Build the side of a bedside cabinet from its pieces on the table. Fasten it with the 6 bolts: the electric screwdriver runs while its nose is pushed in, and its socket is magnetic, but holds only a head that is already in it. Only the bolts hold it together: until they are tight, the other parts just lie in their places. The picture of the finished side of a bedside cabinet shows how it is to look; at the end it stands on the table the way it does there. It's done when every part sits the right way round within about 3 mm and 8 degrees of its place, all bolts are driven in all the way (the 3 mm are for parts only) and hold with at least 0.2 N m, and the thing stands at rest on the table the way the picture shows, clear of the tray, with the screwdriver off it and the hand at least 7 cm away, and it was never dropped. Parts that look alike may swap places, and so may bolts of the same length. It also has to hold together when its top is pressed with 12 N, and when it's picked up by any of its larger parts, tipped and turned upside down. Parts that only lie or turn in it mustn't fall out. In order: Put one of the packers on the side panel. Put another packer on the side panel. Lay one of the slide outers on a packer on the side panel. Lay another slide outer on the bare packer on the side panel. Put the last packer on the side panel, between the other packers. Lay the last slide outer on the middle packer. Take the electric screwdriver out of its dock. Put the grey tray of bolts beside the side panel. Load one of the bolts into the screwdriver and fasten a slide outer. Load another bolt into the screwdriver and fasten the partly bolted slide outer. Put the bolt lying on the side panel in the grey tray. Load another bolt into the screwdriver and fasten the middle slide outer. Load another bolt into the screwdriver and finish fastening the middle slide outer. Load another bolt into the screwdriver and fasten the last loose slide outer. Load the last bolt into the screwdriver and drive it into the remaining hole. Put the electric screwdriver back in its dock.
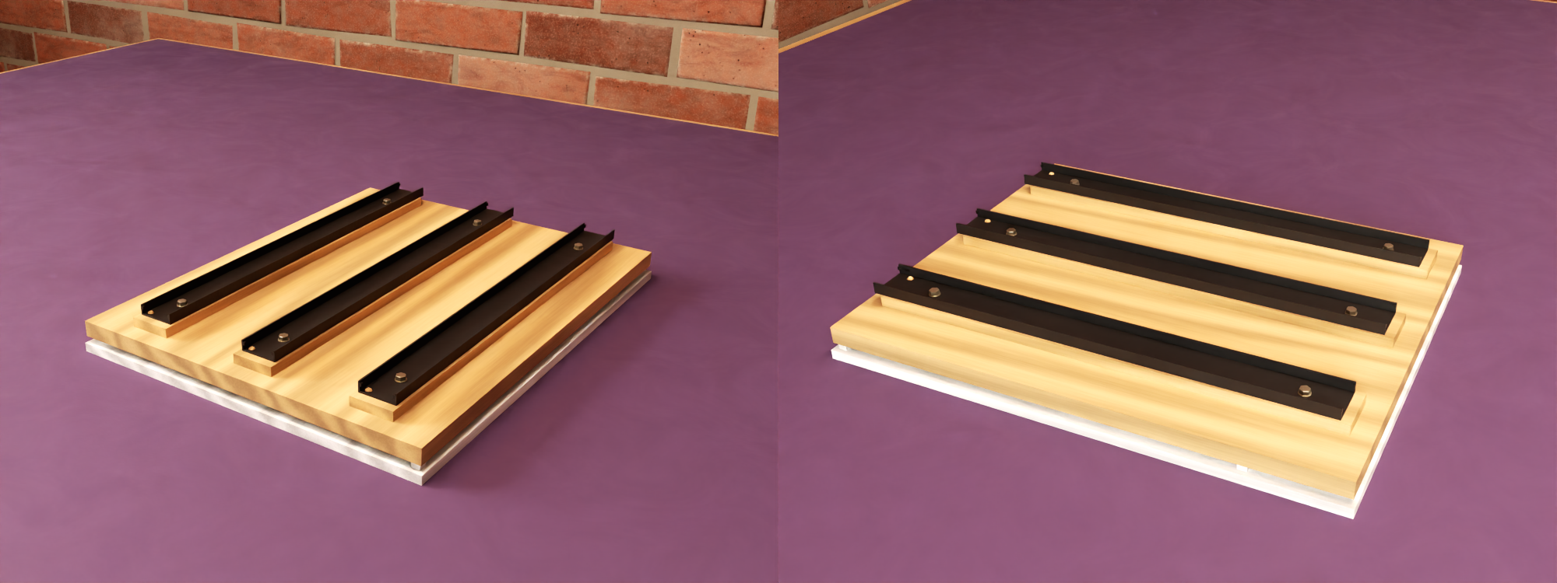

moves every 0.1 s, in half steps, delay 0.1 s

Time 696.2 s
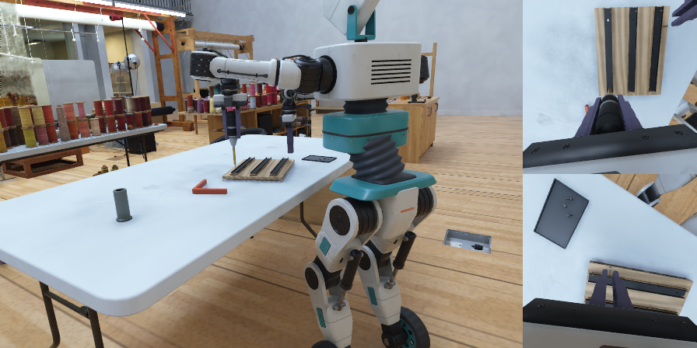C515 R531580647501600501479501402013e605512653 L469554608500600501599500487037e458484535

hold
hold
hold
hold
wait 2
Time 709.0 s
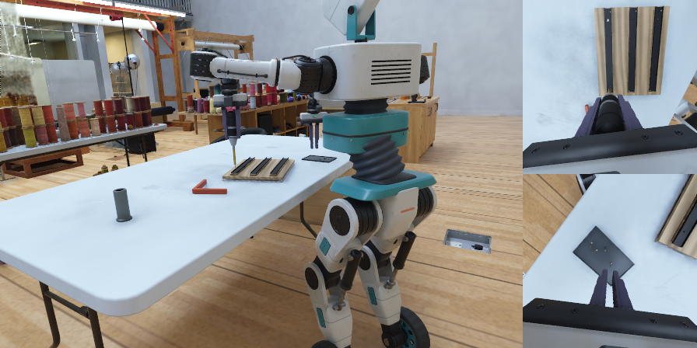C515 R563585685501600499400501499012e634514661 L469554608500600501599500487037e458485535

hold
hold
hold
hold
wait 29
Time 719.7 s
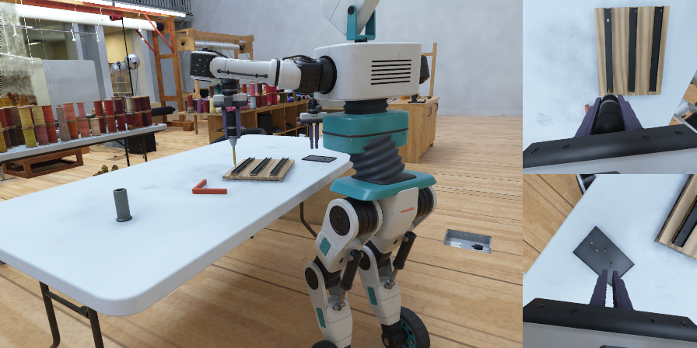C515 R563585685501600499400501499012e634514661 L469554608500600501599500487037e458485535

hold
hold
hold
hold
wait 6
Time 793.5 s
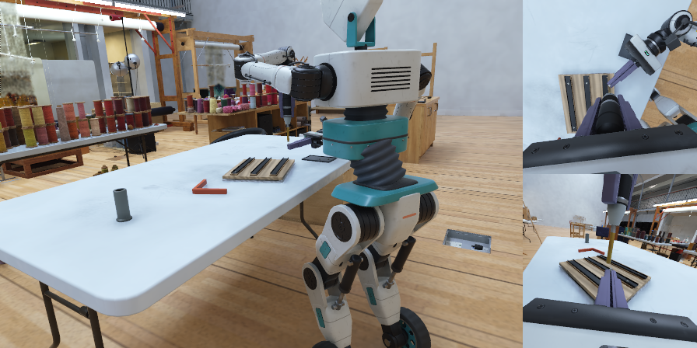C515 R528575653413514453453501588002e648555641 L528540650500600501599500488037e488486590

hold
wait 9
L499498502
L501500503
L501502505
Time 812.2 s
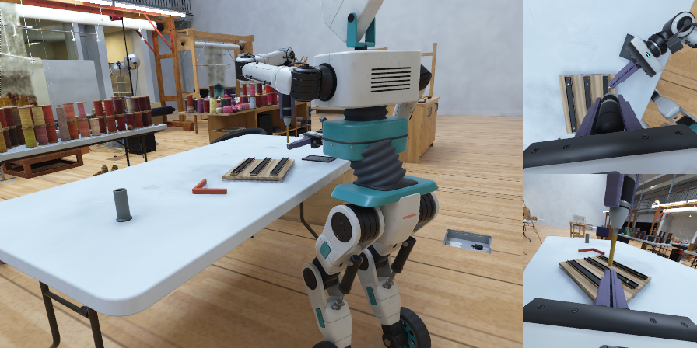C515 R528575653413514453452500588002e648556641 L528542652500600500599500488037e489487591

L502502501
L502502501
L502502501
L501500503
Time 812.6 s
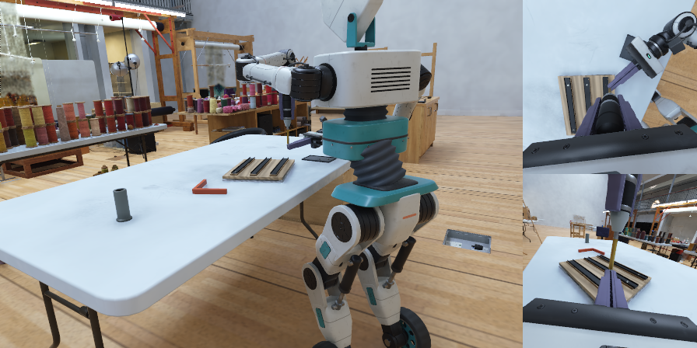C515 R528575653413514453452500588002e648556641 L528543652500600500599500488037e489488591

L497500501
L496498500
L498498496
L500498496
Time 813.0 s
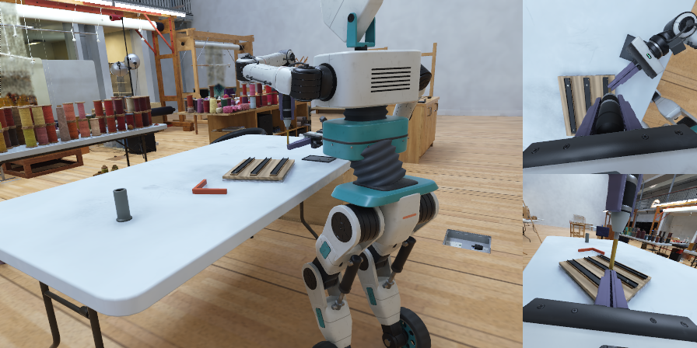C515 R528575653413514453452500588002e648556641 L528543652500600500599500488037e489488591

L504500498
L504500500
L502500504
L500500504
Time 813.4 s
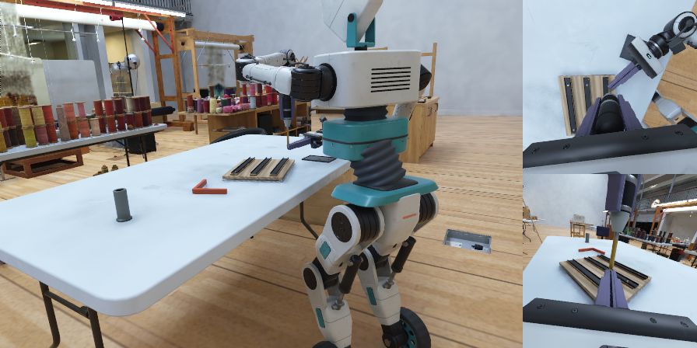C515 R528575653413514453452500588002e648556641 L528543652499600501599501488037e489488591

L496500500
hold
L498502499
L503504499502488501500
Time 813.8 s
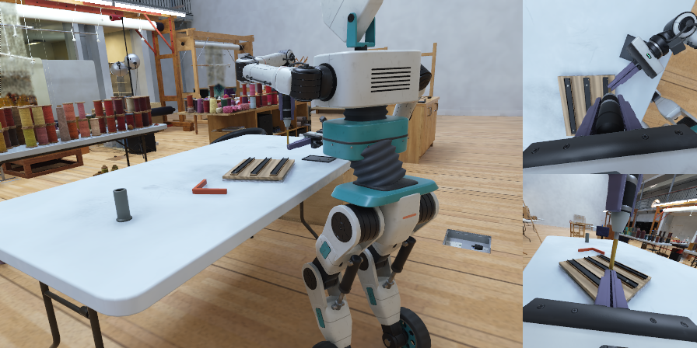C515 R528575653413514453452500588002e648556641 L528543652500600500599500488037e489488591

L503502499502450501500
L501500498500416500500
L500500500500402500500
L502502501500400500500
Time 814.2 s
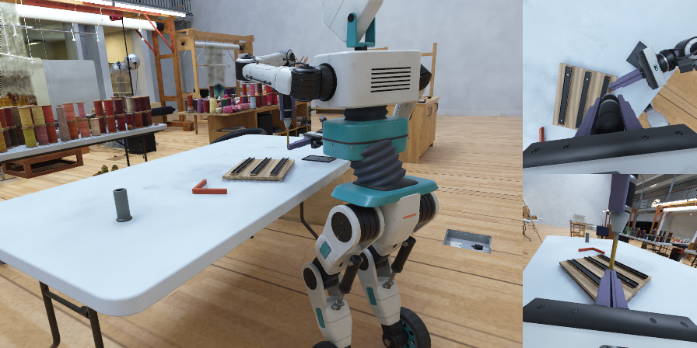C515 R528575653413515453452500588001e648556642 L528543652500600501597500523037e489487591

L502502501500400500500
L502502501500420500500
L500500500500478500500
L500500500500516500500
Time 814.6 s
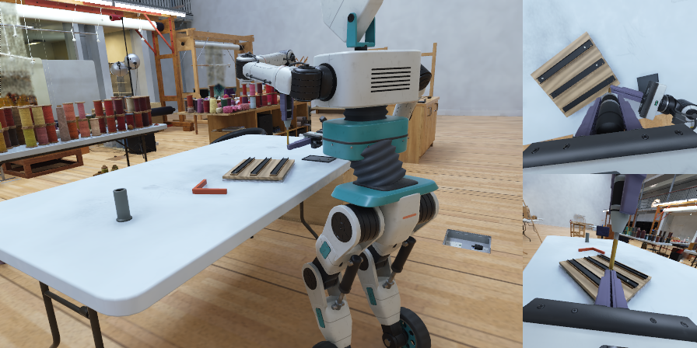C515 R528575653413515453452500588001e648556642 L529543652499600500559501581037e489486591

L500502500501500498500
L500502500501484498500
L501500498500506500500
L503500499500524500500
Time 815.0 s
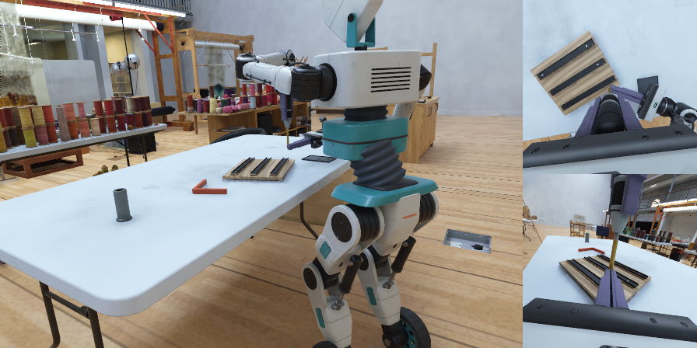C515 R528575653413515453452500588002e648556642 L529543652499600500558500581037e489486591

L503500499500510500500
L500502500500490500500
L500502500501490498500
hold
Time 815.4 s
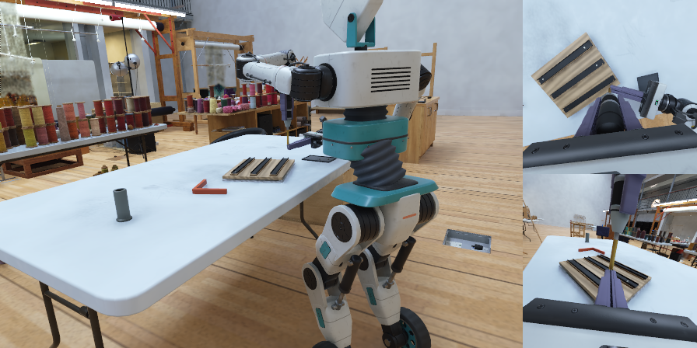C515 R528575653413515453452500588001e648556642 L529543652499600500563501578037e489486591

hold
hold
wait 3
L502500501500526500500
L500500500500564500500
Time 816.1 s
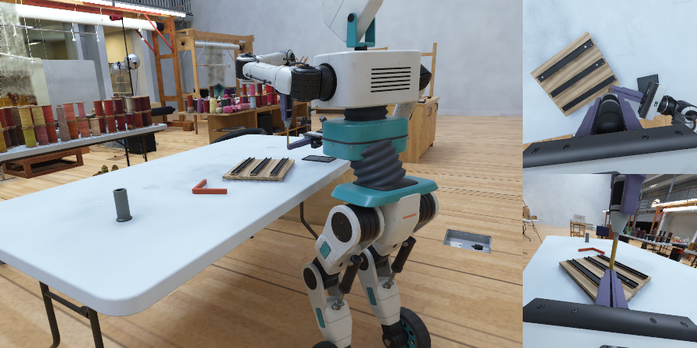C515 R528575653413515453452500588001e648556642 L529543652499600500568501573037e489486591

L500502500501588498500
L500502500501598498500
L500500500500600500500
L500500500500598500500
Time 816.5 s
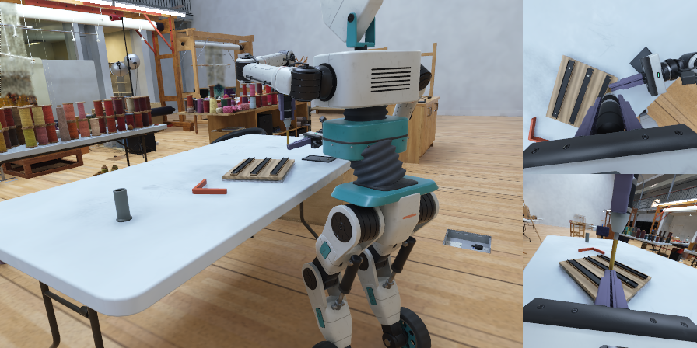C515 R528575653413515453452500588002e648556642 L528543652499600500598501520037e489488591

L500502500501560498500
L498500499501498498500
L500500500500484500500
L500500500500512500500
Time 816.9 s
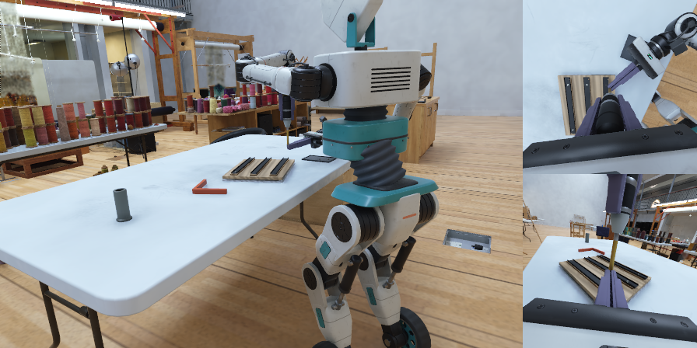C515 R528575653413514453452500588002e648556641 L528543652500600501600500492037e489488591

L500500500500512500500
L501500498500482500500
L501500498500478500500
L500500500500502500500
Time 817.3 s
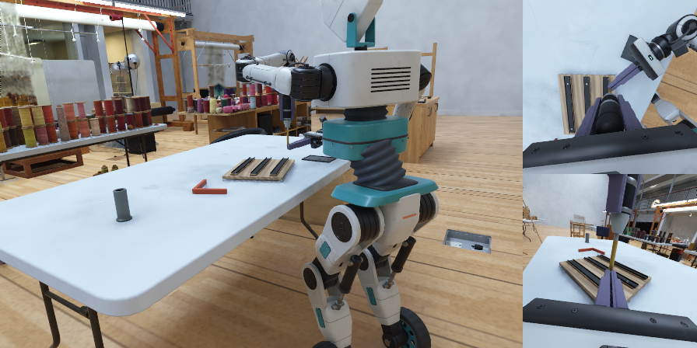C515 R528575653413514453452500588002e648556641 L528544652500600500600500494037e489488591

L500498500500512500500
hold
hold
hold
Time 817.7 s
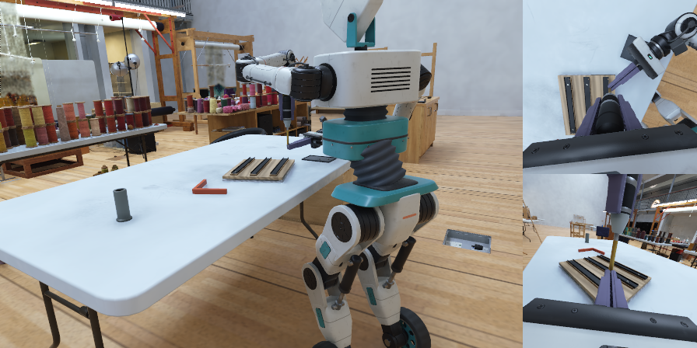C515 R528575653413514453452500588002e648556641 L528544652500600500599500490037e489488591

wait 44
R500500500500500500514
R500500500500500500511
hold
hold
hold
hold
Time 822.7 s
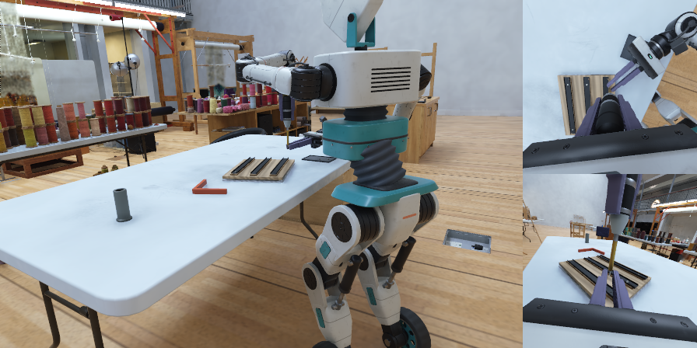C515 R528575653413514453452500588013e648556641 L528544652500600500599500490037e489489591

R503500499
R508500502
R514500508
R519500511
R525500513
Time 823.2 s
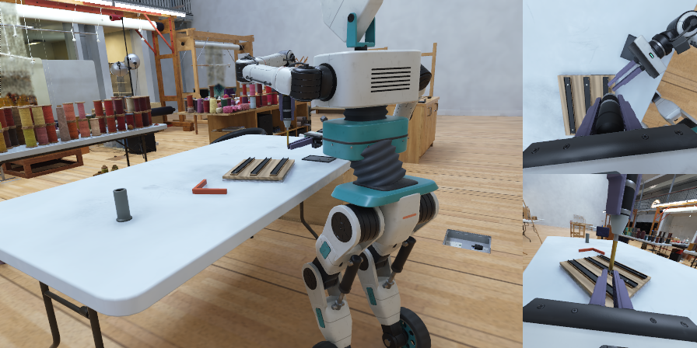C515 R530575654413514453452500588013e649555642 L528544652500600500599500490037e489489591

R527500514
R522498511
R515500509
R509500505
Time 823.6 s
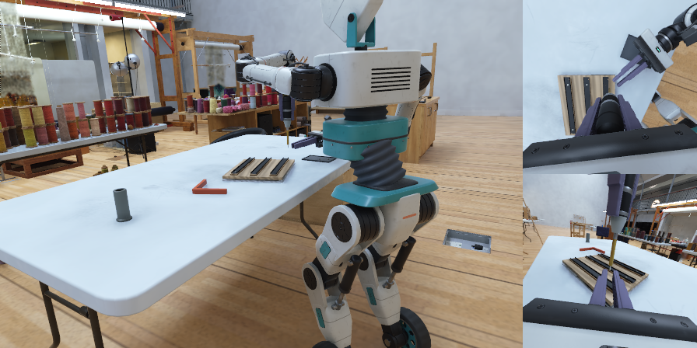C515 R535575657413514453452500588013e652555642 L528544652500600500599500490037e489489591

hold
hold
hold
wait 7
R503500499503500499500 L498498496
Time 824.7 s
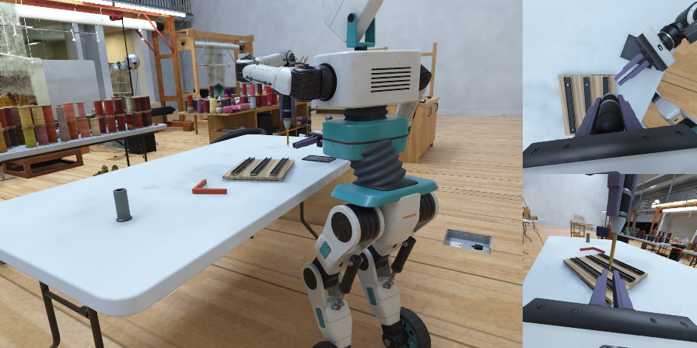C515 R536575657413514453452500588013e653554642 L528544652500600500599500490037e489489591

R506502501508498495500 L493500489
R514506504514498492500 L484502476
R523506509523496486500 L472504462
R530510511531494479500 L459504447500502500500
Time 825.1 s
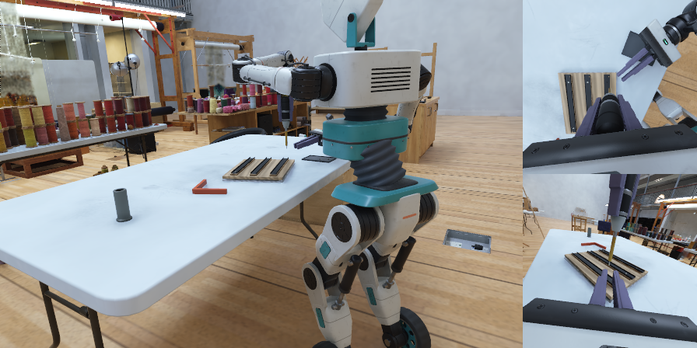C515 R538576658414522453451496587013e654553643 L525545649500600501599500490037e486489589

R539514512539492474500 L449504437e442502441
R543516514543488472503 L445506429
R546514516544486470500 L443506428
R546514516542484469500 L443506428
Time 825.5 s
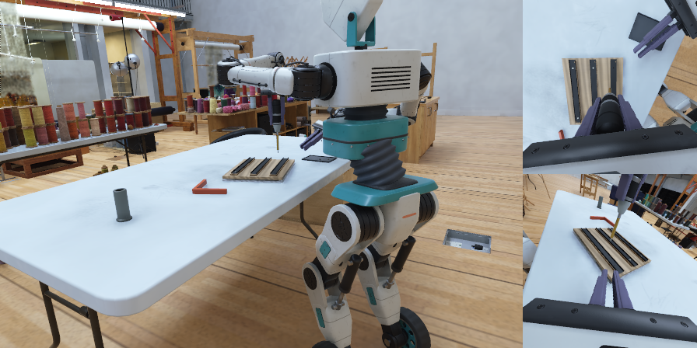C515 R547579661425551458443480579013e661543648 L514546634500600501599501489037e473490576

R548512517539482470500 L446506427
R548512517537480469494 L446506427498502499500
R548512517539478467500 L443506428
R550510518537476466500 L445508432
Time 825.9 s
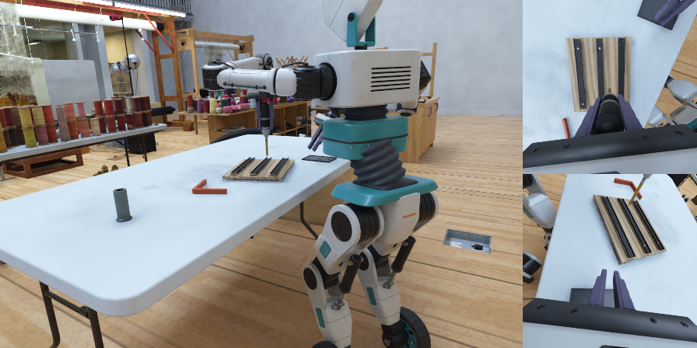C515 R557582665446578469427474563016e663533653 L502548618500600501599500488037e463493559

R551510519532476466500 L449510437
R550508518531474465500 L458512446
R550506518530474462500 L470516461
R548506517527474463500 L482514475
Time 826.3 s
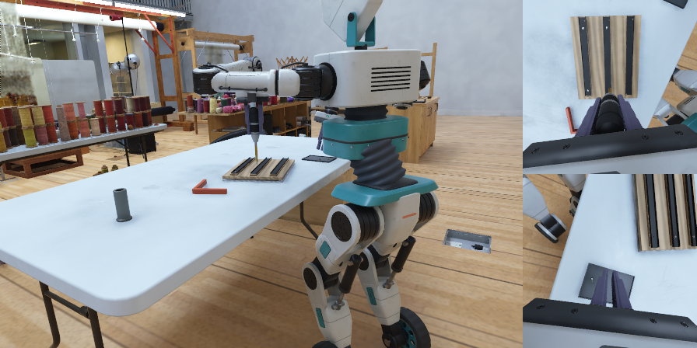C515 R570584670477596486409484538010e658525658 L491552604500600501599500488037e458497539

R544506517522476467500 L493510489
R536502515516482474500 L499506497
R524500510511488481500 L500502500
R514500504507492488500
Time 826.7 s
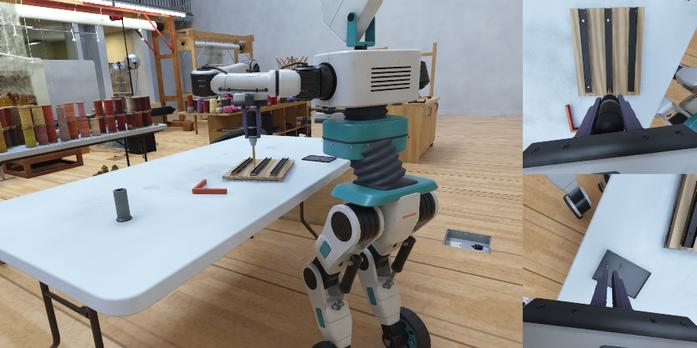C515 R578584673497600497403498525010e654522660 L490554603500600501599500488037e457497537

R506500501
hold
hold
L500498500
hold
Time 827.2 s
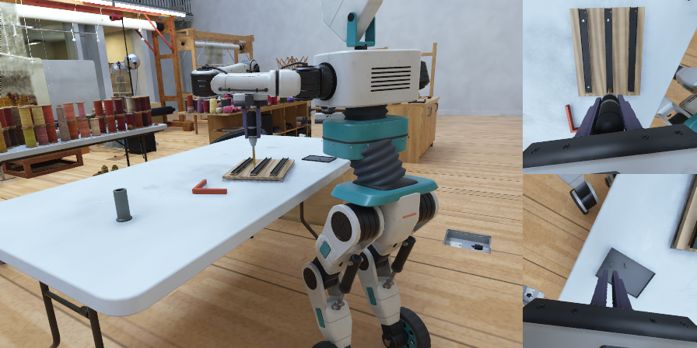C515 R579584673501600499402501522010e653521660 L490554603500600501599500488037e457497537

hold
hold
hold
hold
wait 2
